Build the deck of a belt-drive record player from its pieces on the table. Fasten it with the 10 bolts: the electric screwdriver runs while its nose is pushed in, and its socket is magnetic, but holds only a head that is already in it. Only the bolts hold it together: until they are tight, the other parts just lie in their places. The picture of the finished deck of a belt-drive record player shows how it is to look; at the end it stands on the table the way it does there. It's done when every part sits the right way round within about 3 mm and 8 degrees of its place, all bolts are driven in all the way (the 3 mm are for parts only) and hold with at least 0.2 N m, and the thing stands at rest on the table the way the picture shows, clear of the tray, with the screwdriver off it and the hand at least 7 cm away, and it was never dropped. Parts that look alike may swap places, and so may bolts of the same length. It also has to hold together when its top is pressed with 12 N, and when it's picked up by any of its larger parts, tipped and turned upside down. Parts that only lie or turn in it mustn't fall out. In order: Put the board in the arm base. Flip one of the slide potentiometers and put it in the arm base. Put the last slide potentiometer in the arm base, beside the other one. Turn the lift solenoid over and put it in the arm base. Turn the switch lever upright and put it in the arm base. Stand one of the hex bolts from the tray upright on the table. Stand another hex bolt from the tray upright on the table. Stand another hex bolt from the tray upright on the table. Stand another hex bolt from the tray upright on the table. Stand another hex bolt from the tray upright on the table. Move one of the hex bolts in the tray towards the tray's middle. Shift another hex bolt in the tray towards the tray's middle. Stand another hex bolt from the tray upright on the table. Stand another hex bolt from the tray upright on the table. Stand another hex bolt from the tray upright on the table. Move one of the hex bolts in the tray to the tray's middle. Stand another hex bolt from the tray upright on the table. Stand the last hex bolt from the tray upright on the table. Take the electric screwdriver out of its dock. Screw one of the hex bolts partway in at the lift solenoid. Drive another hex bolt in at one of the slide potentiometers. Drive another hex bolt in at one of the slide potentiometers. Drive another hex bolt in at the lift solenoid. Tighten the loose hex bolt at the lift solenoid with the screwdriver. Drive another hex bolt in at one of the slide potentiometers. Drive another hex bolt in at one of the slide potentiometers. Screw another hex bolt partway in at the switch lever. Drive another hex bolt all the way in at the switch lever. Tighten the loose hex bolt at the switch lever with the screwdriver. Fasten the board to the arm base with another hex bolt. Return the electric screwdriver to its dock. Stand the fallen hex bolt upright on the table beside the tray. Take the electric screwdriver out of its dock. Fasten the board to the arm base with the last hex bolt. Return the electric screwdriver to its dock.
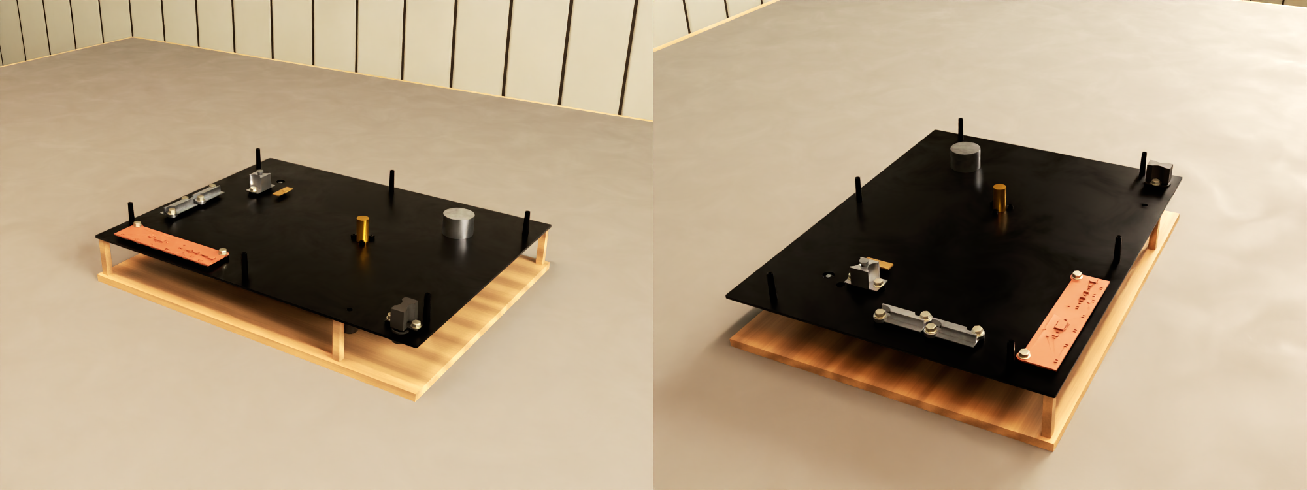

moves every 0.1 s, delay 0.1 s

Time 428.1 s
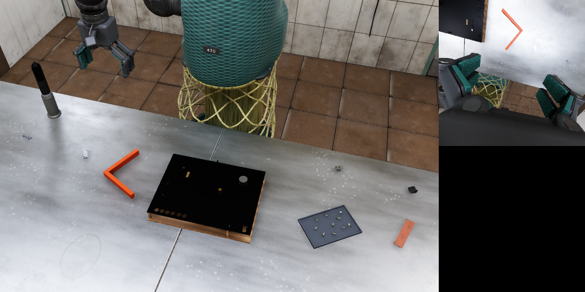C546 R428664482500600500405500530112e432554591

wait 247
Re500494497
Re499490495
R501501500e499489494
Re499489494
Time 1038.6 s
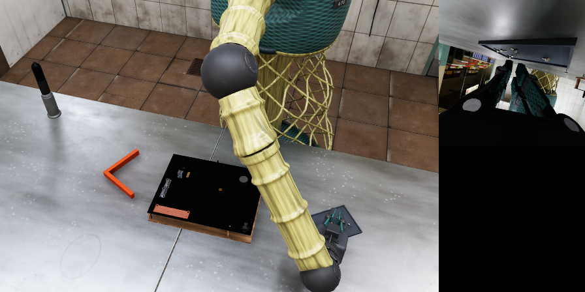C546 R579735408538537585409500541013e508624424

R501503502504499496500
R500504503504500497500
R500503503503500497500
R500504503
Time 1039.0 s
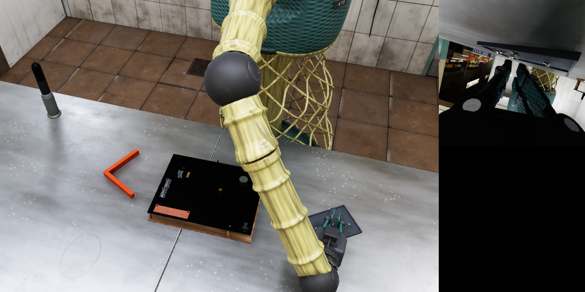C546 R580736409539530587408502540013e510629424

R501503502501500499500
R501503502
R500503501
R500503501
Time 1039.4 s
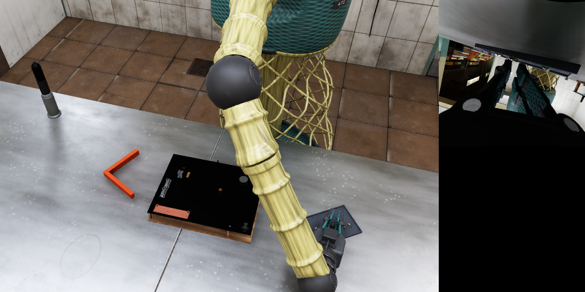C546 R580738409539528588408503540013e510631424

R501502500
R501501500
R501501501
R501502501
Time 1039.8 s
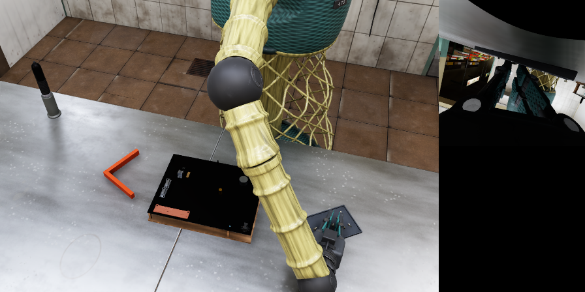C546 R580739409539528588408503540013e511632424

R501502501
R500499501
hold
hold
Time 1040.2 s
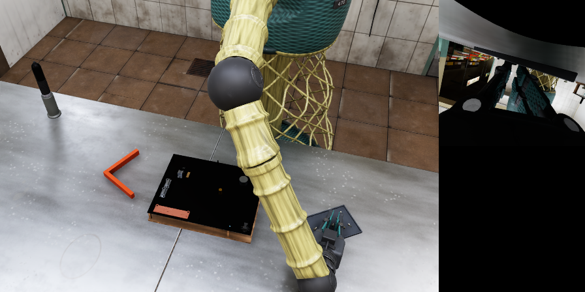C546 R580739409539528588408503540013e511632424

R501499500
hold
hold
hold
hold
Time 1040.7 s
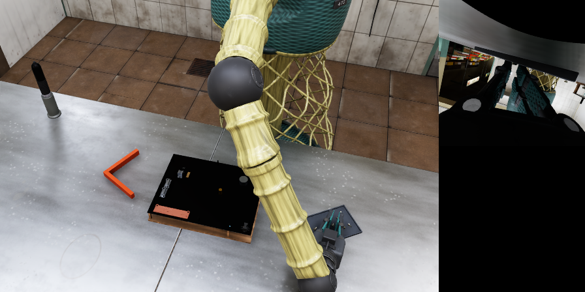C546 R580739409539528588408503540013e511632424

hold
hold
hold
R501500500500500501495
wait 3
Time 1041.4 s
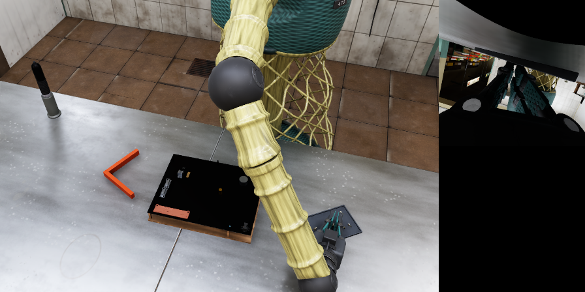C546 R580739409539528588408503540007e511632423

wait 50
R500498500
R500496500
R500493501
R500490501
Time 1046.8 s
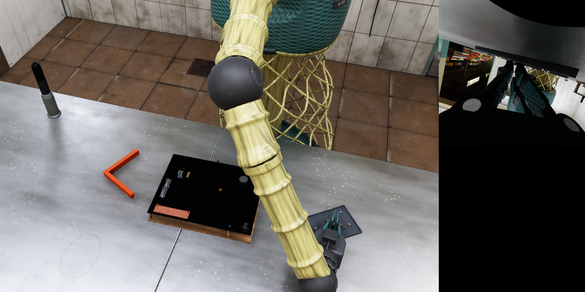C546 R580738409539528588408503540007e511632424

R499487502498499500500
R497484503496498501500
R494482505493496502500
R490484508489493503500
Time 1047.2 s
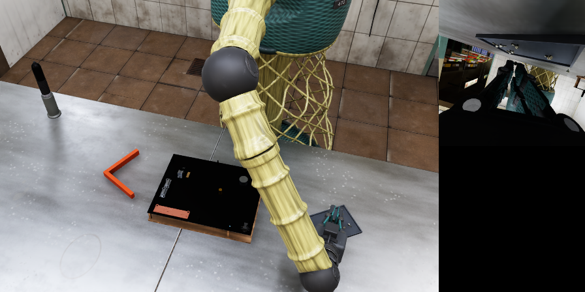C546 R579732410537532587408503538007e508626424

R488487511486491504500
R487490511485490504500
R486492511484490503500
R486494511484490503500e485471509
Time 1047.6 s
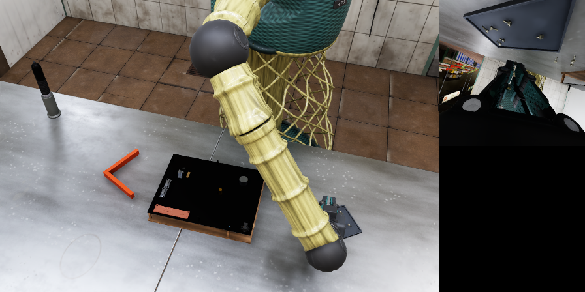C546 R574728414524551582403505526007e503613426

R487496512484490503500
R488497512484491503500
R487498511484491502500
R486498512483490501500
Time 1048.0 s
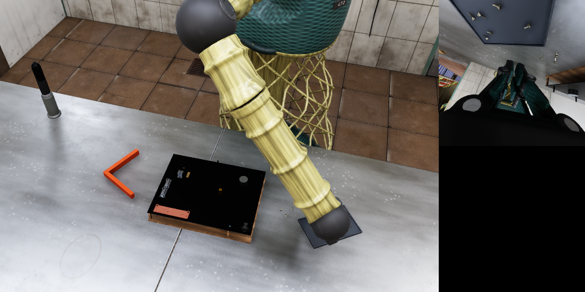C546 R568726419512570570401506511007e497600430

R486499511483490501500
R486500511484491501500
R487501511484491501500e491476511
R487502511483491500500
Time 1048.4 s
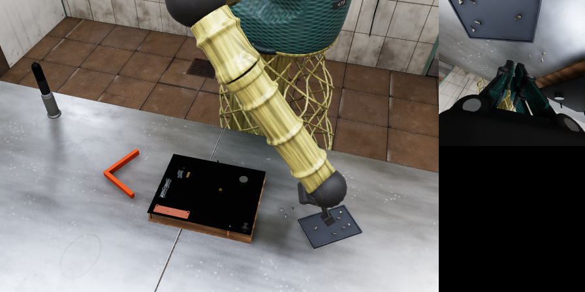C546 R562727424503585552400506496007e492589435

R487503511483491499500
R487503511484491499500
R487504511484491499500
R487507511483491498500e514472509
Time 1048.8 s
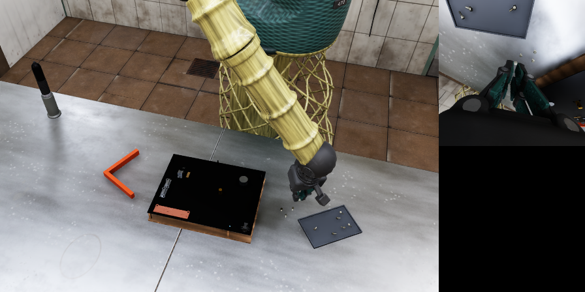C546 R556728428499595530402504481007e490578440

R487509511483492497500
R487510510484492497500
R489510509487493498500e553473500
R493511508491495498500e546484497
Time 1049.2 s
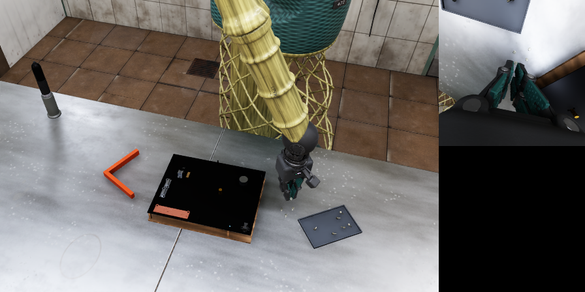C546 R550732432501600506405502469007e501566443

R495511506493496498500e519499496
R495511504495497499500
R496511502497498499500e480516495
R499507501498499499500e486511497
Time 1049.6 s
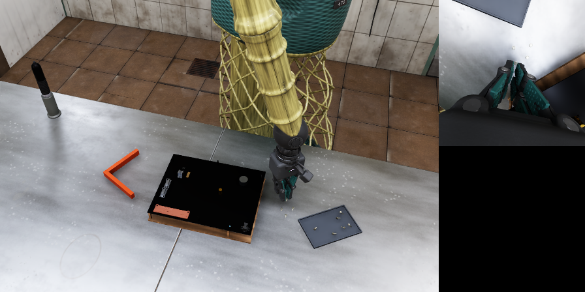C546 R548737434503600497407502464007e510564441

hold
hold
hold
hold
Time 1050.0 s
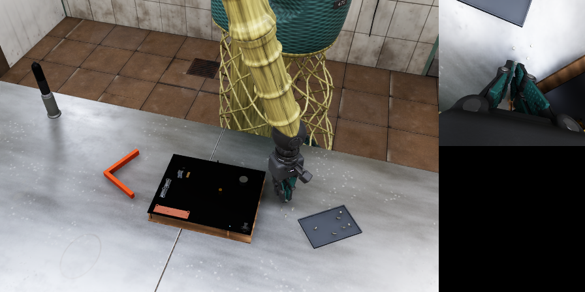C546 R548738435504600496407502463007e507567441

hold
hold
hold
R500502500
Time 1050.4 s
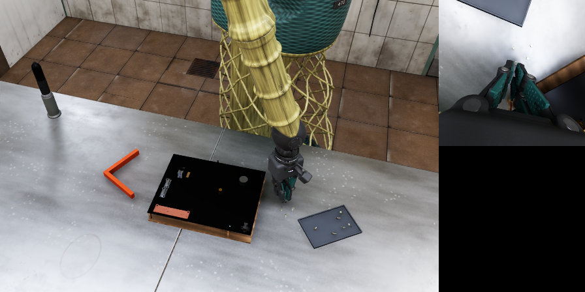C546 R548739435504600496407502463007e506567441

R500505500
R500505500
R500504501
R500503501
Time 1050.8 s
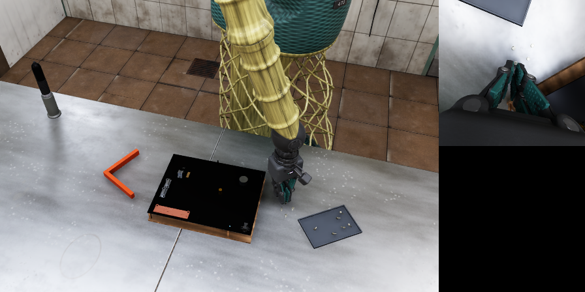C546 R548740434504600496407502463007e506569440

hold
R501501500
hold
hold
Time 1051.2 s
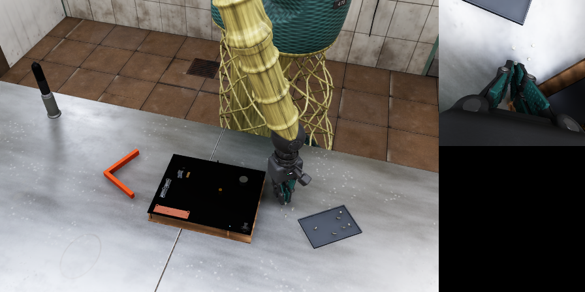C546 R548741435504600496407502463007e505570439

R500500500
R500501501
hold
hold
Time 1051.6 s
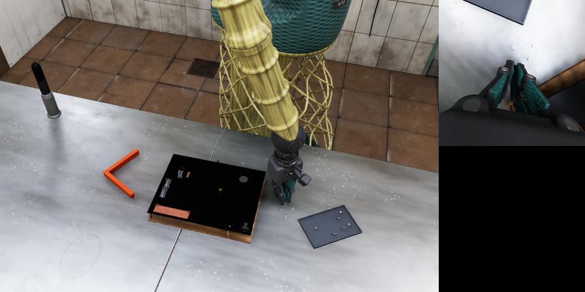C546 R548742435504600496407502463007e504571439

hold
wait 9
R500499500
hold
hold
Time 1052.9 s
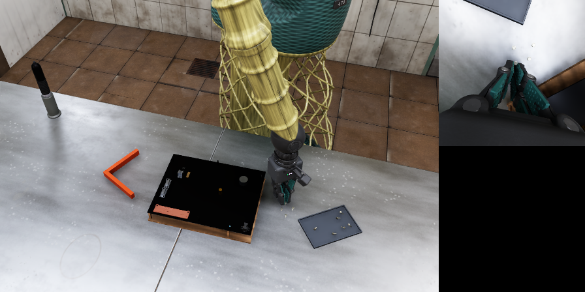C546 R548742435504600496407502463007e504571439

hold
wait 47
R500499500500500500506
hold
hold
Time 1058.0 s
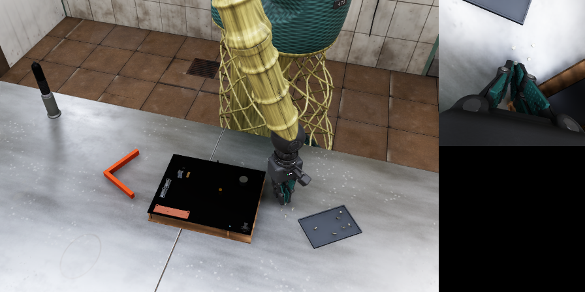C546 R548741435504600496407502463013e504571439

hold
hold
R501498500
R501496500
R501494501
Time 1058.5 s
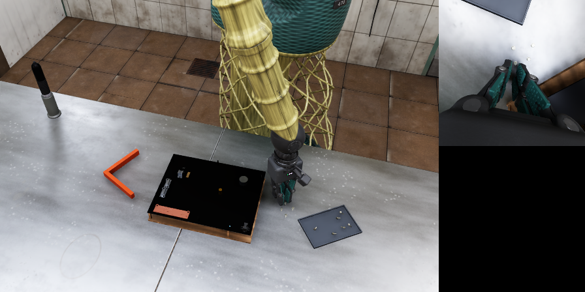C546 R548741434504600496407502463013e505570439

R500493501
R500490501
R500488500501501501505
R501489499503503502500e526482505
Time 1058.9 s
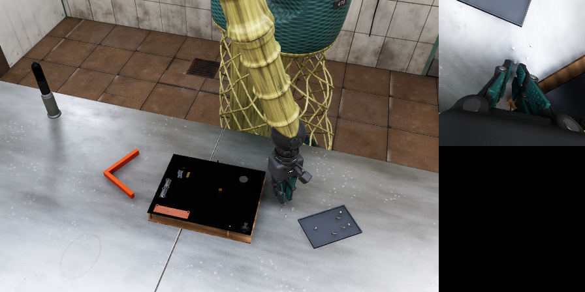C546 R548738434504600496407502463013e506567441

R503491496505505502500e527486503
R504493494507507502500
R504495492508507503500e483506499
R504497493509508503503
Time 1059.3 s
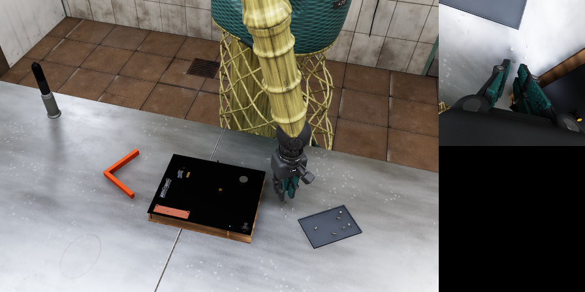C546 R549734433501600502405501470018e514561442

R505496491511510503500
R507495490513512503504
R508495489514512502500
R507497489514512502504
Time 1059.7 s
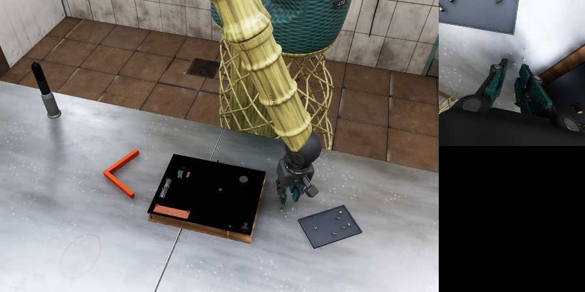C546 R551732429498598518401501484024e499570441

R507498489513512501500e481528494
R507498489513512500503
R507498490514512500500
R507498490514512499504
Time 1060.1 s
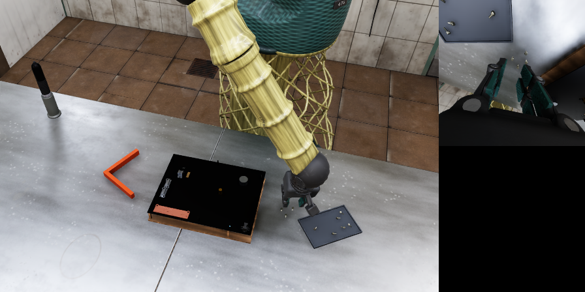C546 R554731424501593538400501502031e491581439

R508499489513512498500
R507499489513512498503
R507499489514512498500
R507499488514512497504
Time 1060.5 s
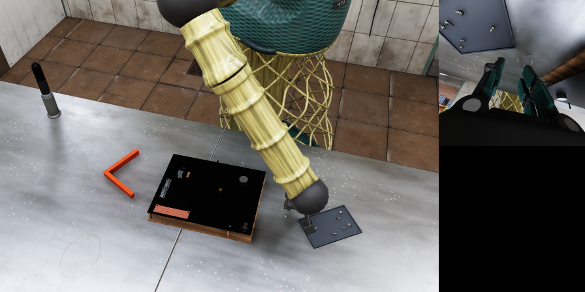C546 R557730419511583555402500520037e488591436

R507500489513511496500
R507500489512512495500
R508501489512512495500e493527496
R508501489512512494500
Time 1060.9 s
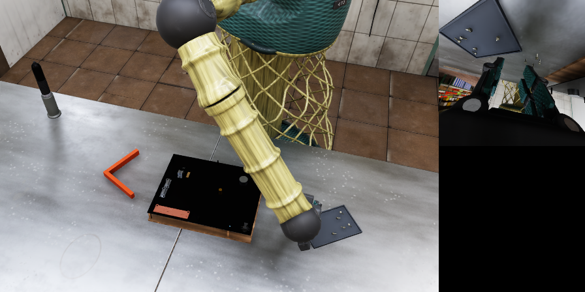C546 R560730414526570567407500536041e487601434

R508502489512512494500
R507502489512512494504
R508502489511512493500
R507503491510511493500
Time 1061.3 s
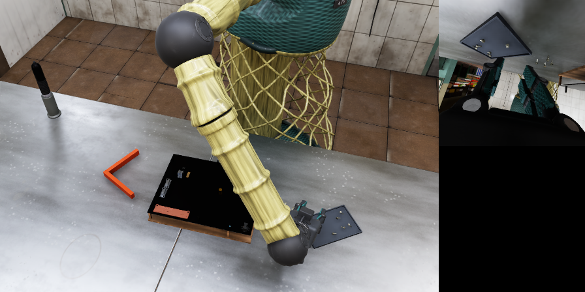C546 R563731409543554572414499552041e486612432

R506503493508509494497
R505504495505506496500
R503505497503504497500
R502504499502503498500
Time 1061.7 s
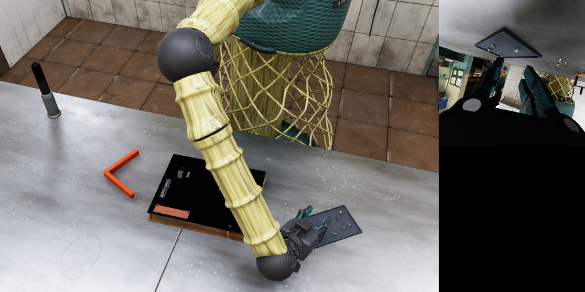C546 R566733405556541572422499562042e486620431

R501502499
hold
hold
hold
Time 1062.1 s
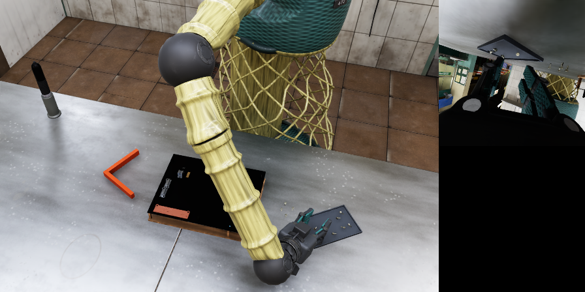C546 R566734405559539571423500564042e486622431

hold
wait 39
R501500502501500499472
R502502502503500498500
R502504503504499497500
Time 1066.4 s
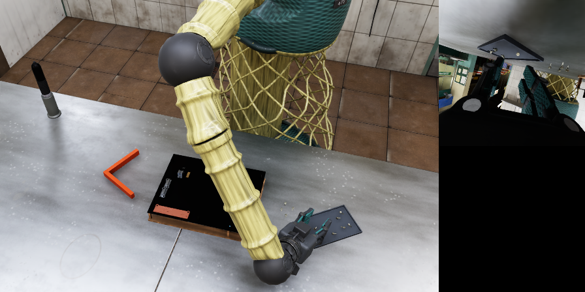C546 R566734405559538571423500564035e486622431

R501504503504499497500
R502504503504499497500
R502504503503500497500
R502504503502500498500
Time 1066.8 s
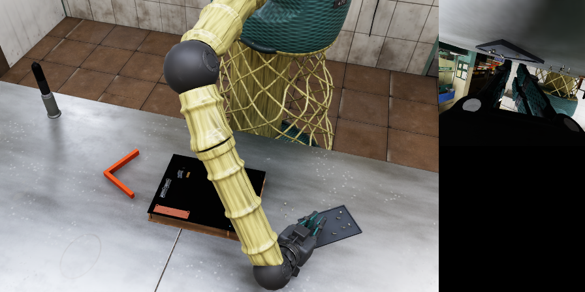C546 R566736406560531574422499563014e489627430

R501503503
R502503502
R501503501
R500503500
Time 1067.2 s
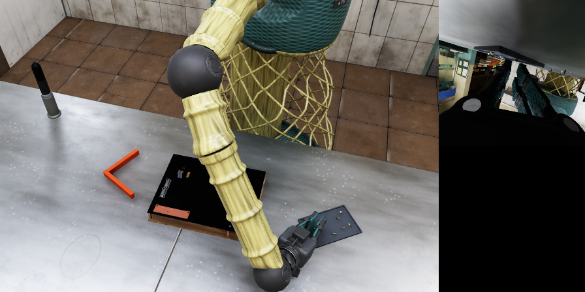C546 R567738407560529574422499563014e490629429

R500502500
R500502501
R501502501
R501502501
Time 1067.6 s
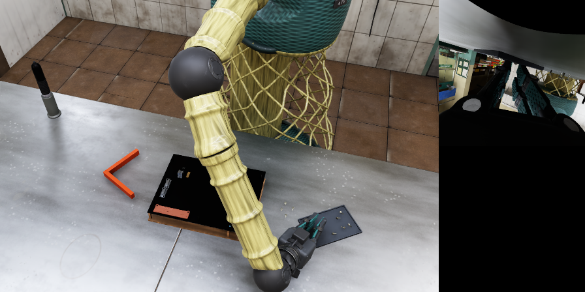C546 R567739407560529574422500563014e491629429

R500499501
hold
hold
hold
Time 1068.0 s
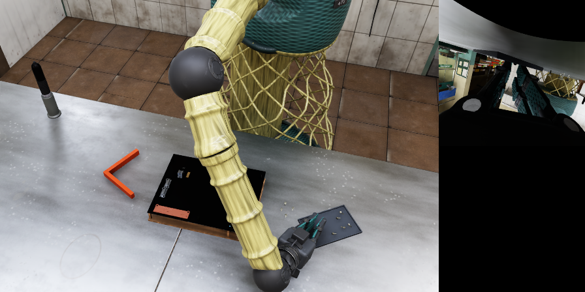C546 R567739407560529574422500563014e491630429

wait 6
R501499500
R501498499500499499494
R500498499
hold
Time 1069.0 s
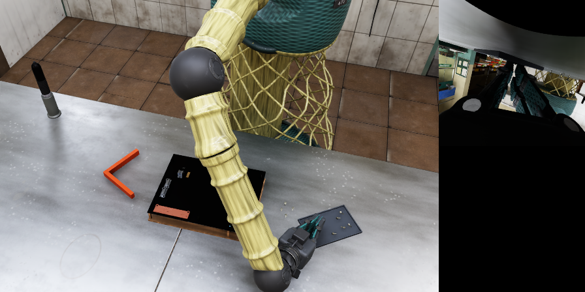C546 R567739406560528575422500562007e491630429

hold
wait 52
R501496500
R501492500
R500489501
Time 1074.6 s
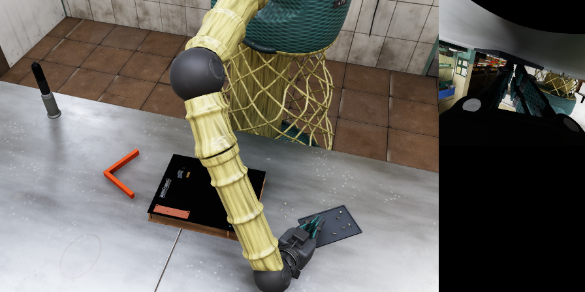C546 R567738406560528575422500562007e491629429

R500489502499501499500
R500490502496502497500
R500492504493503494500
R500492506489504491500
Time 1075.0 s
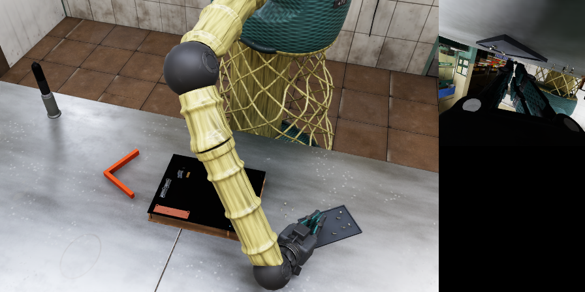C546 R567734407561529573423503563007e487626430

R499494508487504490500
R499495508485505491500
R500497508484506492500
R500497508483506493500
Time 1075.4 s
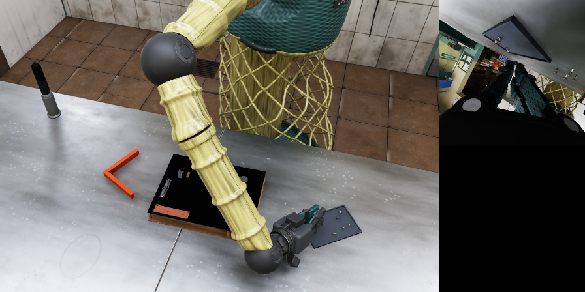C546 R567732409570533564429525565007e475624436

R499498508482505495500
R500498508482505496500
R500499509482505498500
R499500509481505501500
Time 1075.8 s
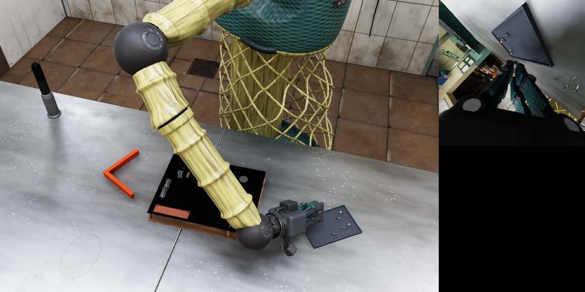C546 R567731413577542548437547561007e460624445

R498501509481503503500
R498501509482502505500e471506525
R499500509482502507500
R499501509483501509500
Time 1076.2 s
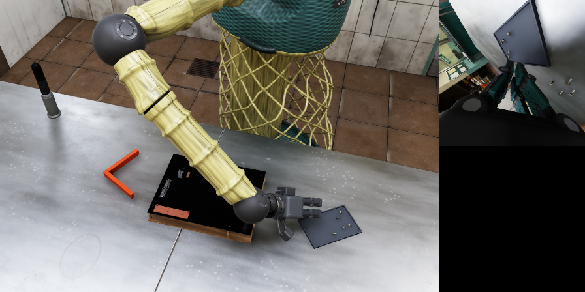C546 R566732416577555531437560549007e446625456

R499500509484499510500
R499501508485499511500
R498502508486498512500
R498502508487497514500
